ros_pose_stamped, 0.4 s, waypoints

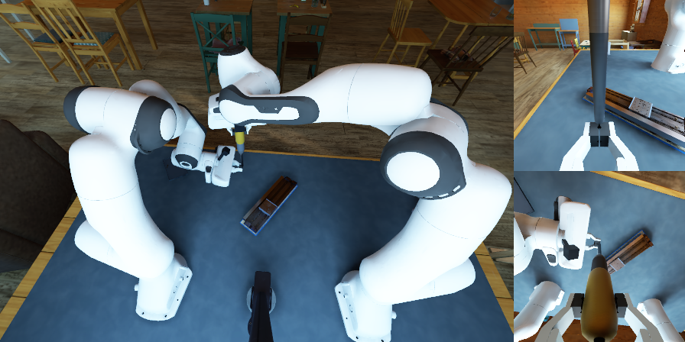R 481 122 353, 0 0 -100, 22 -98 0, 34. L 479 133 138, 0 -99 -15, -100 0 0, 1. Camera -87 7 904, 58 5 -81, 9 -100 0
right_pose: {position: {x: 0.4807, y: 0.1224, z: 0.3530}, orientation: {x: -0.994, y: -0.111, z: -0.001, w: 0.001}}
right_gripper: {position: 0.0340}
left_pose: {position: {x: 0.4790, y: 0.1332, z: 0.1379}, orientation: {x: 0.537, y: -0.536, z: 0.461, w: 0.460}}
left_gripper: {position: 0.0014}

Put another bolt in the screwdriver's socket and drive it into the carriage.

right_pose: {position: {x: 0.4807, y: 0.1224, z: 0.3530}, orientation: {x: -1.000, y: 0.000, z: -0.001, w: 0.000}}
right_gripper: {position: 0.0000}
left_pose: {position: {x: 0.4788, y: 0.1334, z: 0.1367}, orientation: {x: 0.537, y: -0.536, z: 0.461, w: 0.459}}
left_gripper: {position: 0.0003}
